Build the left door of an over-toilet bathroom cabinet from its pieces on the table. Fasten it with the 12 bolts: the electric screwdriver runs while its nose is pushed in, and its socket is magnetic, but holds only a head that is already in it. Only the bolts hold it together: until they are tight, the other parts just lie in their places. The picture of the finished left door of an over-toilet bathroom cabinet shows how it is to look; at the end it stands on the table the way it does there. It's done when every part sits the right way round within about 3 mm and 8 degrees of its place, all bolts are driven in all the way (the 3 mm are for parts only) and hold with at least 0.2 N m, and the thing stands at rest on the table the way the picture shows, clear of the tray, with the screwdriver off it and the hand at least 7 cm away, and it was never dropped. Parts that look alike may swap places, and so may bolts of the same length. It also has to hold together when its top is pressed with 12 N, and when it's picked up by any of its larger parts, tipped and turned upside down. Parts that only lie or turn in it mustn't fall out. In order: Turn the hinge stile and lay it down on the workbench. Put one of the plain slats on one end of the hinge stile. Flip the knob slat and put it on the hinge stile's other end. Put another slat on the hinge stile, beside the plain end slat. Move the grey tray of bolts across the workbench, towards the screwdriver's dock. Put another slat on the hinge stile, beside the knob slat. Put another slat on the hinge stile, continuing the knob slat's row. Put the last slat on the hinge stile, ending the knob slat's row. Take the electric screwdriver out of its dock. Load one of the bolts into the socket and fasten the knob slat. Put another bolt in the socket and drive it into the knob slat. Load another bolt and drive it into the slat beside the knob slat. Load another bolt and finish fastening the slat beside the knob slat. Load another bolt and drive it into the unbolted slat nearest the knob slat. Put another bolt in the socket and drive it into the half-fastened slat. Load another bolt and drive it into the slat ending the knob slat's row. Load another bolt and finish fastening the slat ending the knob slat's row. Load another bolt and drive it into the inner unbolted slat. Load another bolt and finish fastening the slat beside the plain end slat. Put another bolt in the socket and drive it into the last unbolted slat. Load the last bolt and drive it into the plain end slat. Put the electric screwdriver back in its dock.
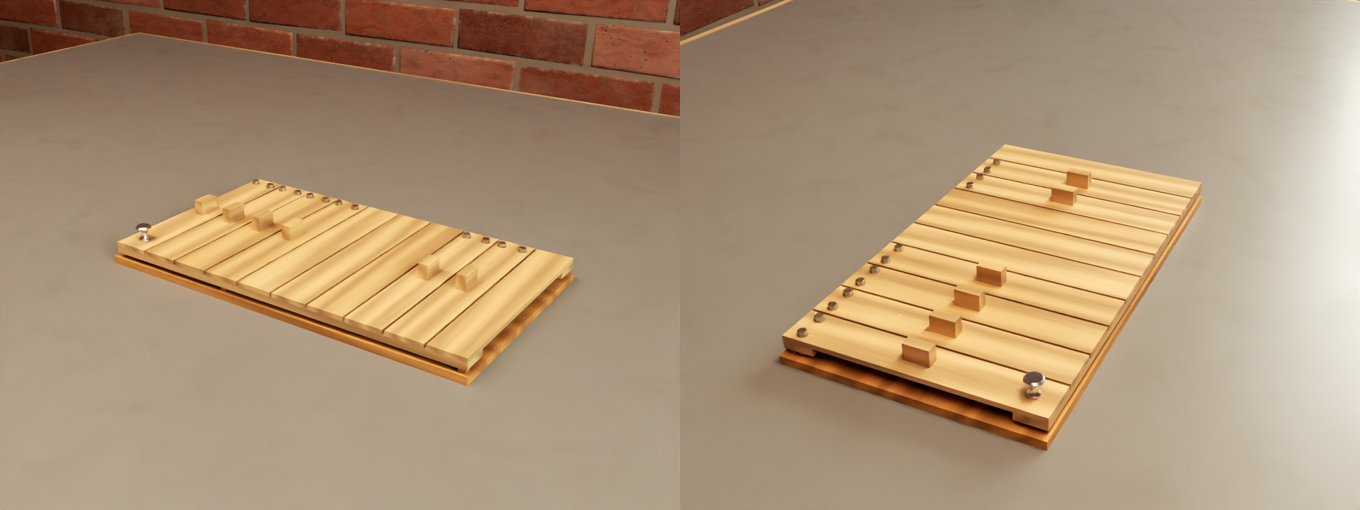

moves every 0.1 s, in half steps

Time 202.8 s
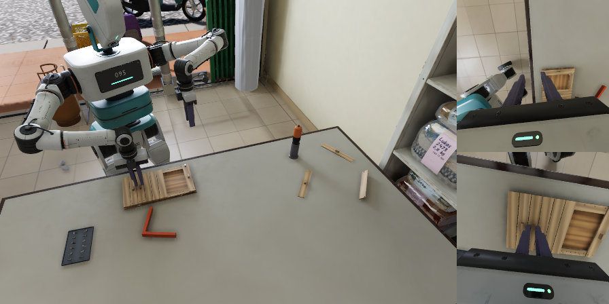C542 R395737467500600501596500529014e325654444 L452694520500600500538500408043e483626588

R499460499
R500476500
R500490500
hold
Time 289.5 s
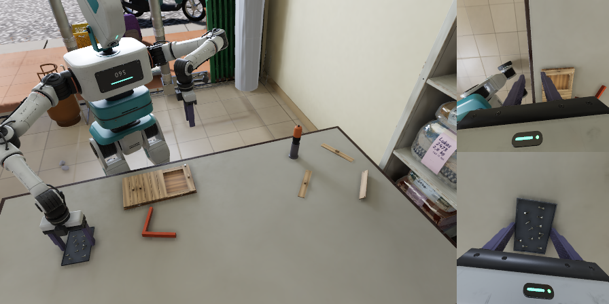C542 R351749398499600502598501519096e299657446 L452694520500600500538500408043e483626588

R501458499e493476498
R503436497
R503426500
R504426502
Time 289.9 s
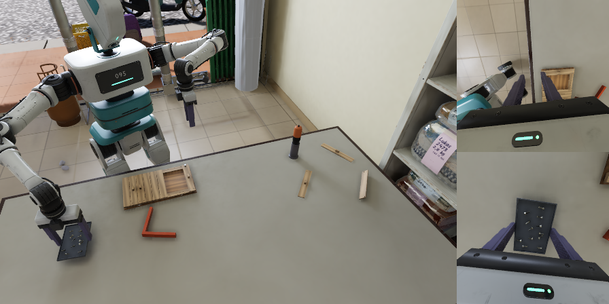C542 R351738398499600501598501519096e297652446 L452693520500600500538500408043e483627588

R500434503
R499444501
R501458501
R503472500
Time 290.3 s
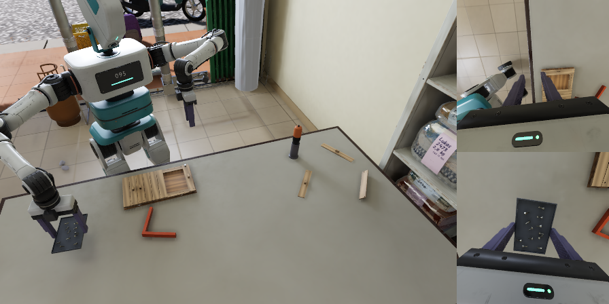C542 R351727398499600501598500519096e295648446 L452694520500600500538500408043e483627588

hold
hold
hold
hold
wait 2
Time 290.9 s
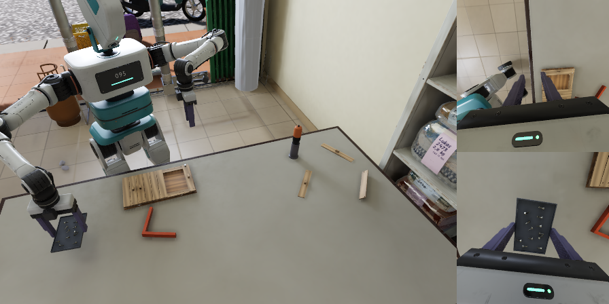C542 R351726398499600501598500519096e295648446 L452694520500600500538500408043e483627588

R504492502 L501500504 B500500504
R514492500500498500500 L504500510500498500500 B500500512
R530492502500494500500 L508500517500494500500 B500500521
R541492503499492501500 L512500525500494500500 B500500530
